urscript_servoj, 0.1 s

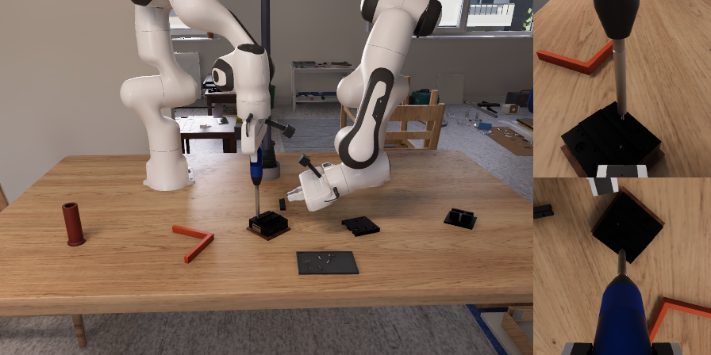R joints 23 -5 19 140 5 45 -42, 410 -44 233, -3 3 -100, 98 -18 -3, 35. L joints -15 24 37 146 103 54 10, 405 58 101, 0 -94 -33, -100 0 0, 0. Camera 1541 -49 631, -92 3 -38, 3 100 0
servoj([0.3959, -0.0890, 0.3287, 2.4487, 0.0949, 0.7792, -0.7356]) # right
rq_move(145) # right
servoj([-0.2669, 0.4273, 0.6417, 2.5565, 1.7911, 0.9363, 0.1759]) # left
rq_move(255) # left

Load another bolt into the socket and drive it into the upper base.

servoj([0.3968, -0.0864, 0.3314, 2.4423, 0.0893, 0.7841, -0.7277]) # right
rq_move(255) # right
